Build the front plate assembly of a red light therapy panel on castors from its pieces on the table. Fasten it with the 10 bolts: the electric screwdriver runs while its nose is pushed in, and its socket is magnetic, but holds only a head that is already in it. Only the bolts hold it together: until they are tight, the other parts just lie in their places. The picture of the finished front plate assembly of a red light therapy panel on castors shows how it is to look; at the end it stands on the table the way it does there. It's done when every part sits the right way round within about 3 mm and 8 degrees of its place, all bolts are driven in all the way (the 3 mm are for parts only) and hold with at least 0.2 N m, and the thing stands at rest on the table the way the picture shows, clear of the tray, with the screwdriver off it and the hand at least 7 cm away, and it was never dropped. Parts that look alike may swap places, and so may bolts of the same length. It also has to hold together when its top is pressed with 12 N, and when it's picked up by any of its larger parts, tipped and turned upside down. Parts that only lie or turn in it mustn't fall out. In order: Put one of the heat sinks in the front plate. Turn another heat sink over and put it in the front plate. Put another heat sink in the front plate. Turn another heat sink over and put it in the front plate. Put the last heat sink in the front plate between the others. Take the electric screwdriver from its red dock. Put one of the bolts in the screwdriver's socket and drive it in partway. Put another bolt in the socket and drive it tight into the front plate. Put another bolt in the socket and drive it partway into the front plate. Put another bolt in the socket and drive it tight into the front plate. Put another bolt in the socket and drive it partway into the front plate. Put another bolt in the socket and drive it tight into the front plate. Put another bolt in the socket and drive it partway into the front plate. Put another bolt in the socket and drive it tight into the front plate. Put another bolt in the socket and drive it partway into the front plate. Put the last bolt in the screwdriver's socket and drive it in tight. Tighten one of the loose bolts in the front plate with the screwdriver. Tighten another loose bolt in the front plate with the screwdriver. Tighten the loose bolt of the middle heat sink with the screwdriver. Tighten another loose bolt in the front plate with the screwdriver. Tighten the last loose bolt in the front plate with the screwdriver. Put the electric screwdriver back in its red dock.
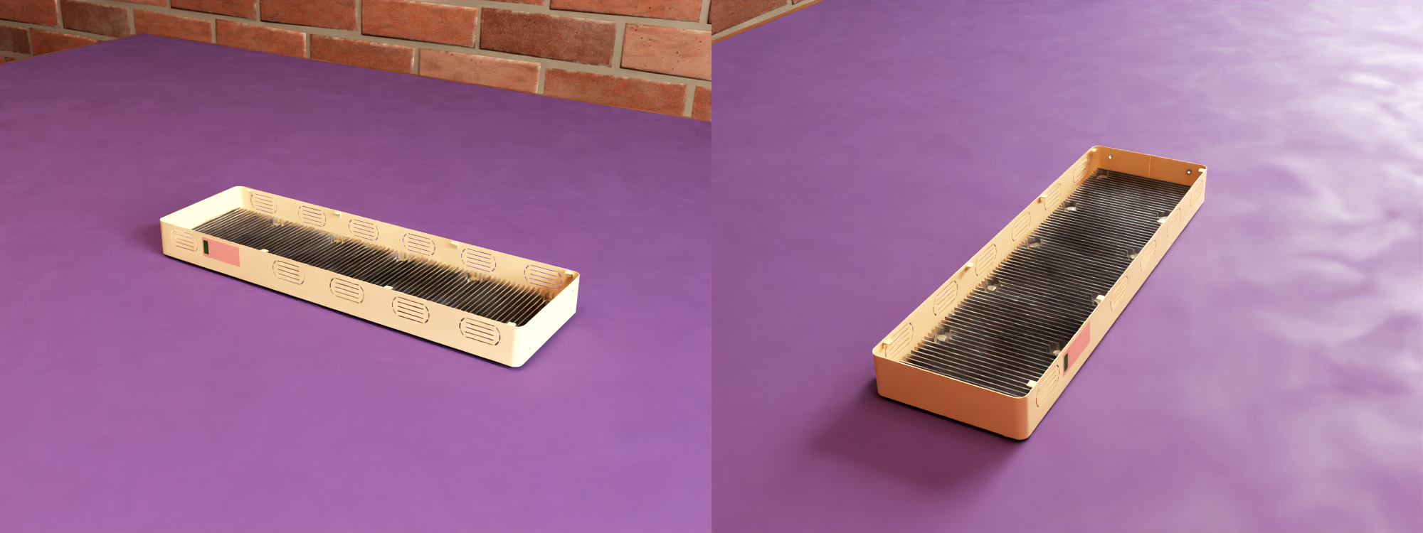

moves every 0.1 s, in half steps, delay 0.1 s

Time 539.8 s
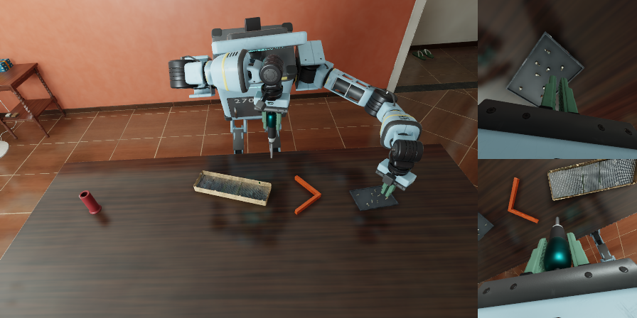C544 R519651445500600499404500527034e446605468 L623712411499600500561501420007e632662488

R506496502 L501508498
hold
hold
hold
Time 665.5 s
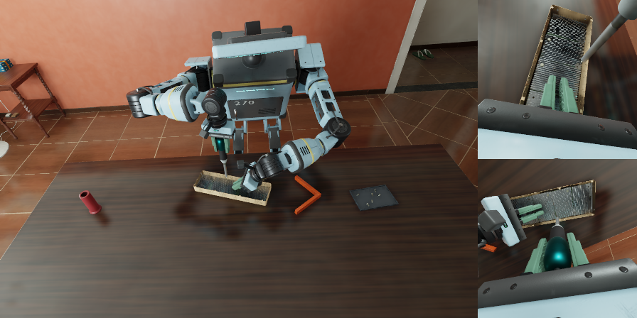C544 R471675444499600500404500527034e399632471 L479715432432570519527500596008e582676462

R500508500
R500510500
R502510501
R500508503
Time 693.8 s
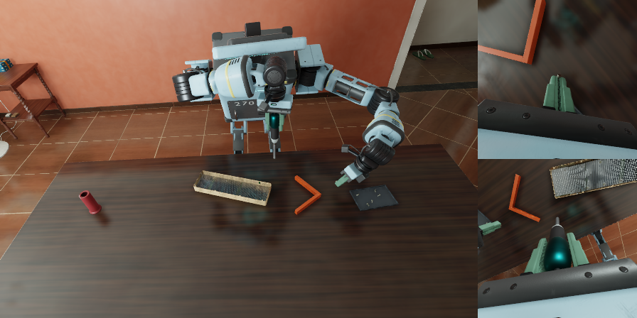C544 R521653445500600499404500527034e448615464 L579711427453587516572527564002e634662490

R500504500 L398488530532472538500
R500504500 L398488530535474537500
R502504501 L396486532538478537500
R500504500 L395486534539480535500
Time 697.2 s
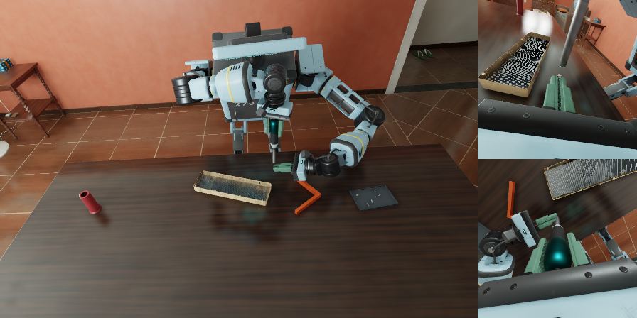C544 R520659445499600499409500541034e447617463 L521703445407527526527500596002e625681486

R502514501500536500500
R500508500500526500500
R500502500
R500502500500492500500
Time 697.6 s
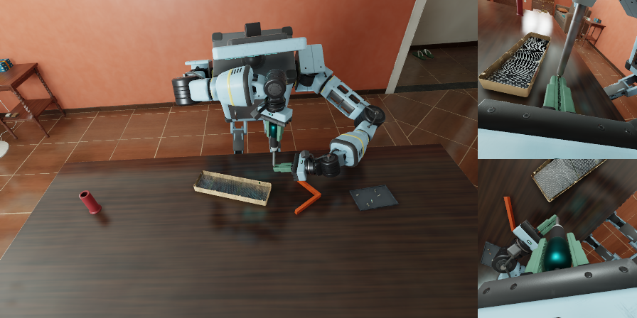C544 R521663445499600500423500564034e446618463 L521703445407527526527500596002e625681486

R499502502500476500500
R500500500500456500500e498502499
R500500500500440500500
R500500500499430502500
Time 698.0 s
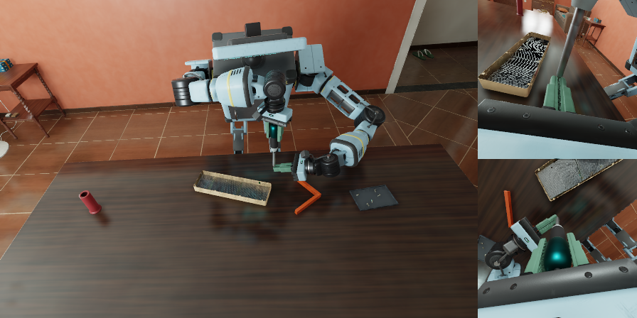C544 R521663445500600500413500549034e446618462 L521703445407527526527500596002e625681486

R500500500499428502500
R500500500500428500500
R498498499500428500500
R500498500500426500500
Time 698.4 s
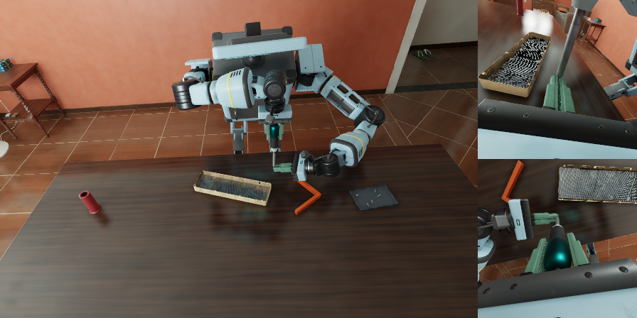C544 R521664445500600499400500497034e446621461 L521704445407527526527500596002e625681486

R500500500499428502500
R500500500499440502500
R500500500500458500500
R500498500500496500500
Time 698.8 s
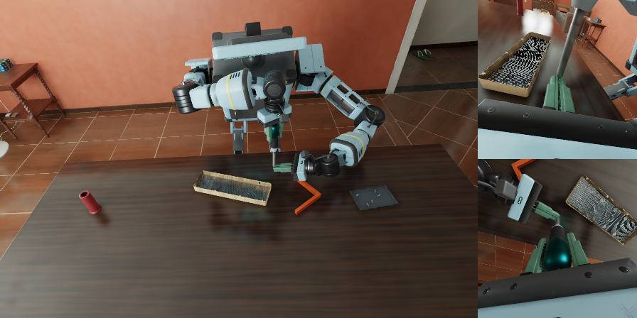C544 R521664445501600499415500448034e446624460 L521704445407527526527500596001e625681486

R500498500499540502500
R500498500499566502500
R498500499500572500500
R498500499500574500500
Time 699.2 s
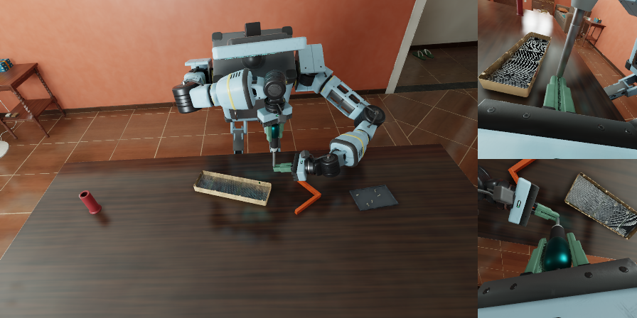C544 R521663445500600499406500466034e446623461 L521703445407527526527500596002e625681486

R500498500499572502500
R499498502499572502500e500480507
R499498502499572502500
R497496500499568502500
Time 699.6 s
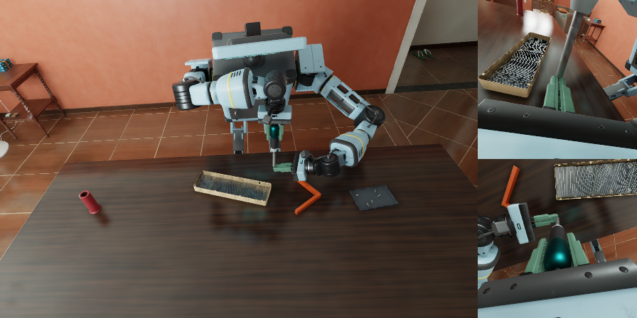C544 R521664445500600499402500521034e446620462 L521703445407527526527500596001e625681487

R499498502499558502500
R500496500500534500500
R500494500500506500500
hold
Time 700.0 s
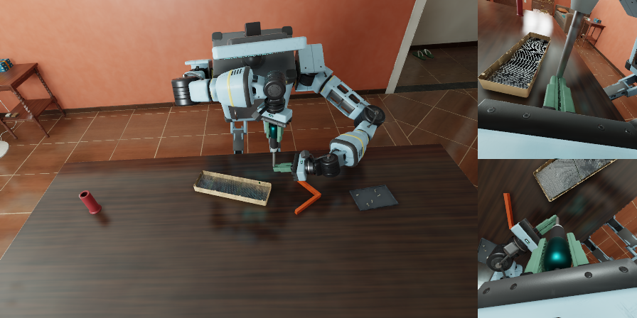C544 R521664445500600499419500558034e446618462 L521703445407527526527500596002e625681486

R499494502499496502500 L500502500500500500500
hold
hold
R498498499502500501500
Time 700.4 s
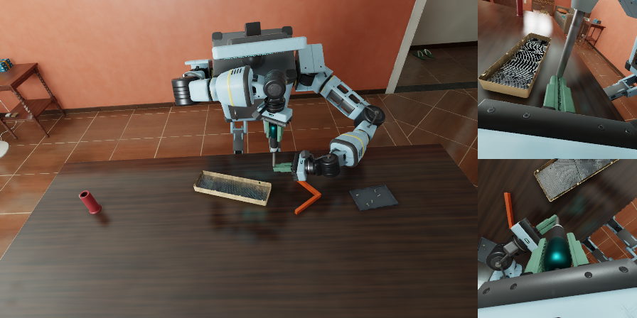C544 R521663445499600499417500556034e446618463 L521703445407526526527500596002e625681487

hold
hold
hold
hold
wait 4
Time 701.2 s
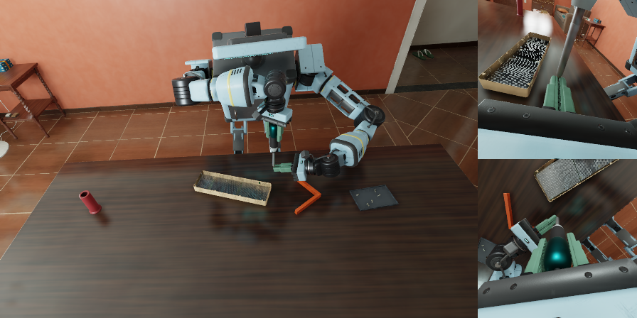C544 R520663445499600500417499556034e446618462 L521703445407526526527500596002e625681487

hold
hold
L499500502500500500515
L499500502500500500508
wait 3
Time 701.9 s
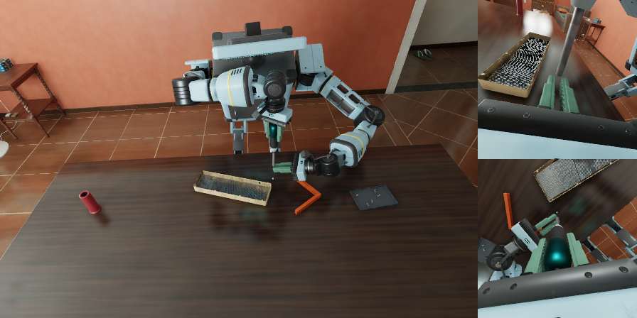C544 R520663445499600500417499556034e446618462 L521703445407526526527500596010e625681487

hold
hold
R502494501
R502490501
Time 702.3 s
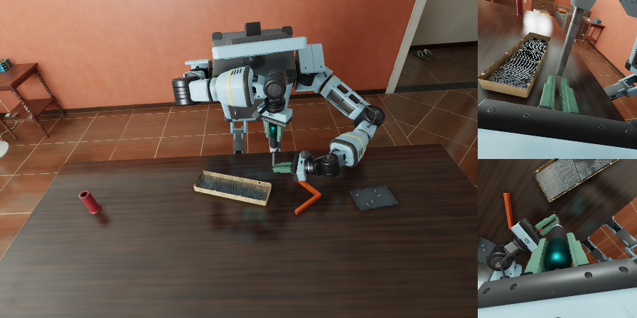C544 R520663445499600500417499556034e446618462 L521703445407526526527500596010e625681487

R500486500
R500484500
R500486500
R498488499
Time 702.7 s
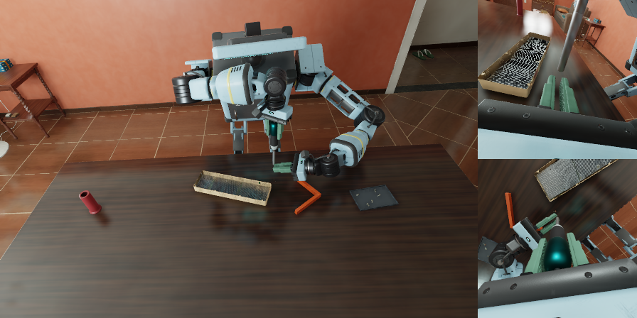C544 R521660445499600500417499556034e447617463 L521703445407526526527500596010e625681487

R494490498
R486490500500498500500
R467494499500496500500 L500500500
R447498495500494500500 L497500500
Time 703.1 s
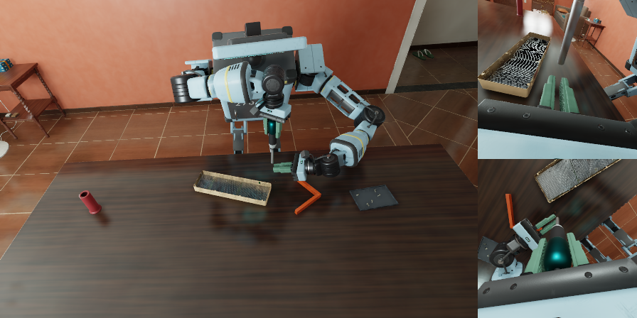C544 R518659444499600500417499555034e446616463 L521703445407526526527500596010e625681487

R425502491501492498500 L487500498500500497500
R412504489500490500500 L469500495497500493500
R405508489500488500500 L447502495496500488500
R403510488500488500500 L427504495496500485500
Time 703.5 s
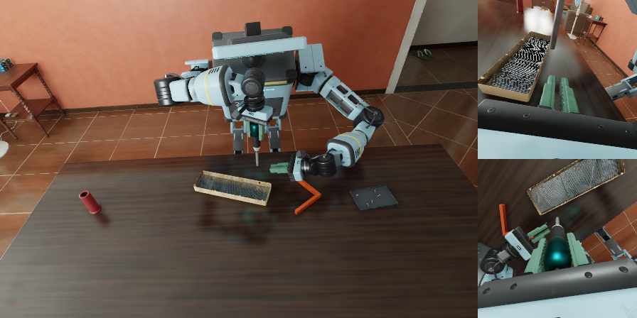C544 R501660442499600499413500550034e431618463 L516704444408530525527500596010e623681485

R403510488500488500500e415514520 L413506492494500481500e446474442
R405512489502488501500 L404506491493500478500
R404512491502488501500 L400504493495500477500
R404514491500490500500 L401504494495498477500
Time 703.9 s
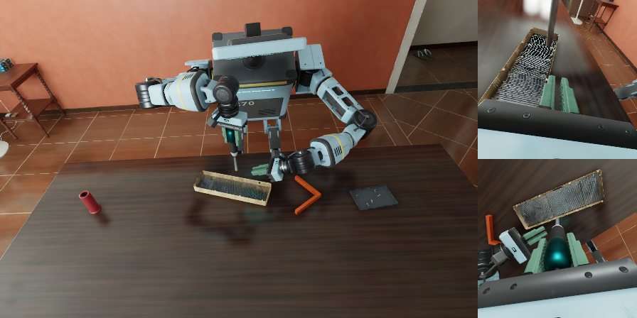C544 R480663440500600500409500541034e412622468 L496705443414544525527500596010e611676473

R401514491500490500500 L400504493492498477500
R404512491499488502500 L401504494493500478500
R404510491499488502500e436518543 L401504494493500478500e393450461
R408512491500490500500 L407508493493498478500
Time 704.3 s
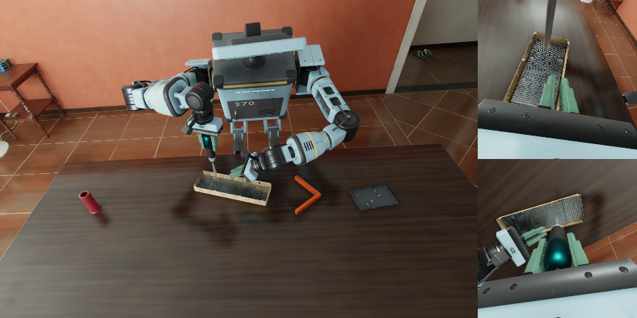C544 R458666438500600499406500533034e395628475 L474706441423559522527499596010e590667461

R423514492500490500500 L420512492494498481500
R440518492500492500500 L439518493495500487500
R462522495 L462524495496500492500
R480524498500498500500 L480526498498500496500
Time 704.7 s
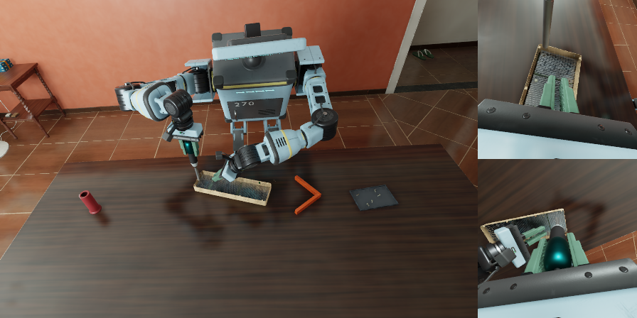C544 R442670436500600499404500527034e384632483 L458709440431570520527500596010e568661457

R492518501 L491524499
R499510502 L498518499
R502504501 L500510500
R502500501
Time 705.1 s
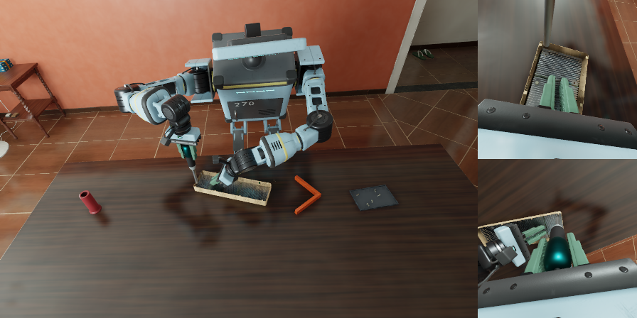C544 R440674436500600499404500526034e382635485 L456714440432571519527500596010e564663458

hold
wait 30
R500500500
R497504500
R496508499
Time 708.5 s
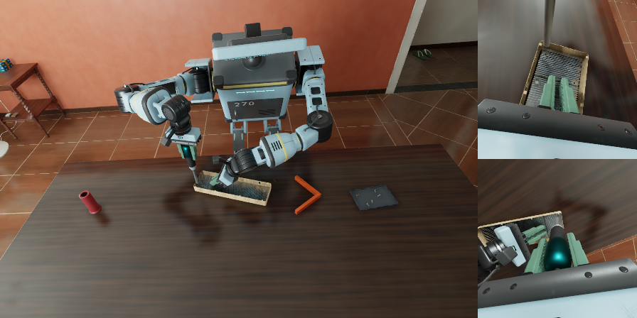C544 R441674436500600499404500526034e382635485 L456714440432570519527500596010e564663458

R497508500
R500508500
R500508500
R500508500
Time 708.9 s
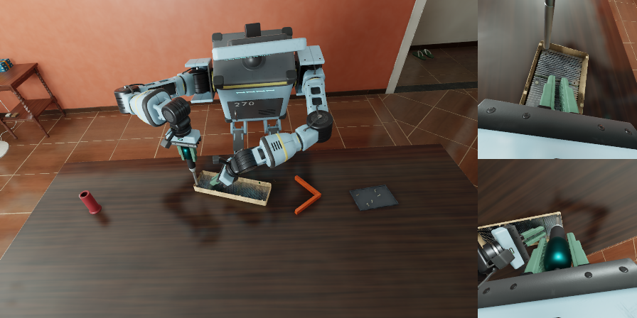C544 R440676436500600499404500526034e381636485 L456714440432570519527500596010e564663458

R498508499
R498508499
R500508500e499496502
R500506500
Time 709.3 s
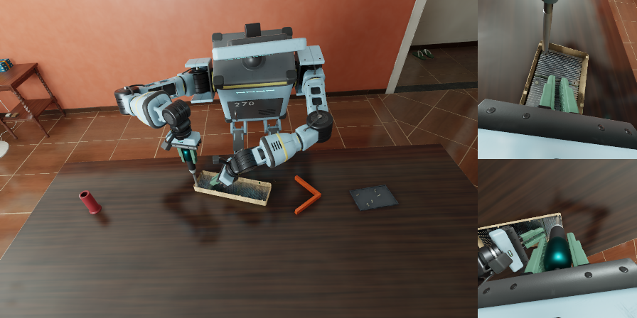C544 R440679436500600499404500526034e381637485 L456714440432570519527500596010e564663458

R499504502
R499506502
R500502500
R500500500
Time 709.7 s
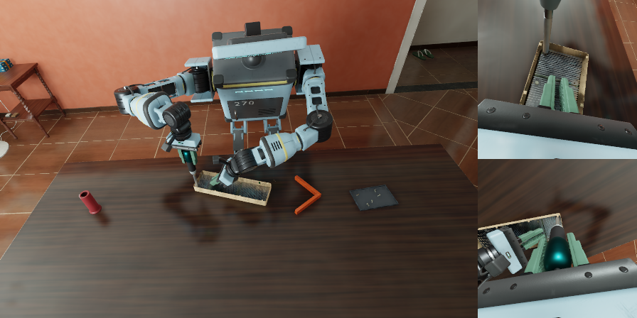C544 R440680436500600499404500526034e381637485 L456714440432570519527500596010e564663458

R500500500
hold
R501500498
R504498498
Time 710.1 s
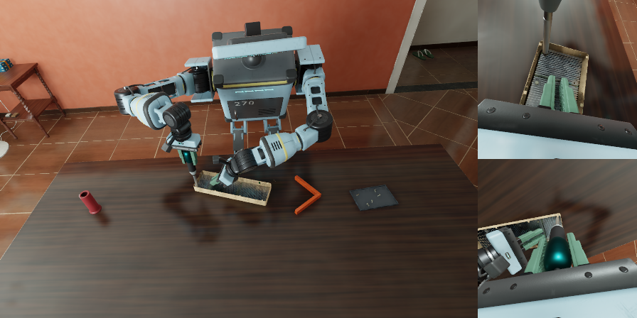C544 R440681436500600499404500526034e381637485 L456714440432570519527500596010e564663458

hold
R503498500
hold
hold
R500500500
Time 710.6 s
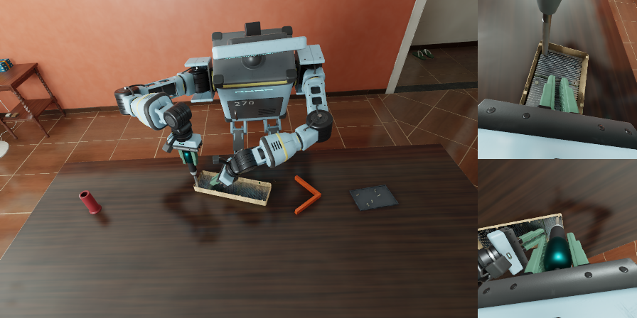C544 R440681436500600499404500526034e381637485 L456714440432570519527500596010e564663458

R500502500
hold
hold
R500498500
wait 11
R502498501
hold
R502498501
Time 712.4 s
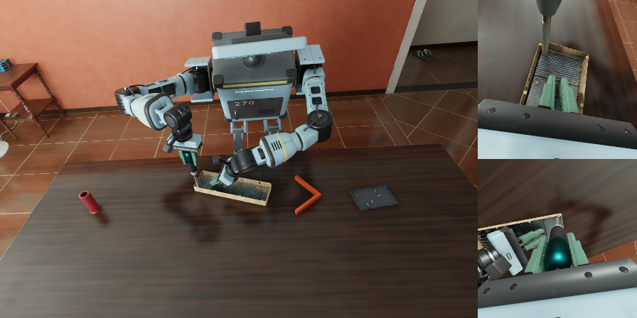C544 R440681436500600499404500526034e381637485 L456714440432570519527500596010e564663458

R500500503
hold
R500500500
R500502497
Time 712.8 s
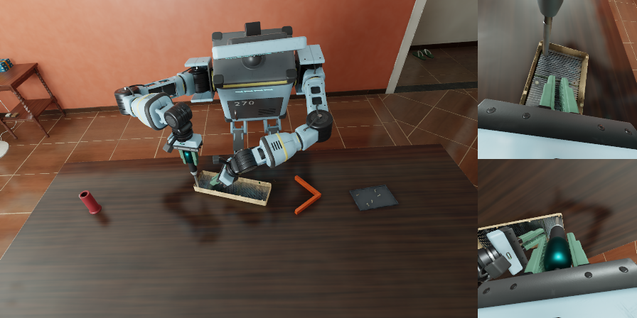C544 R441681436500600499404500526034e381637485 L456714440432570519527500596010e564663458

hold
R500502500
R500498500
hold
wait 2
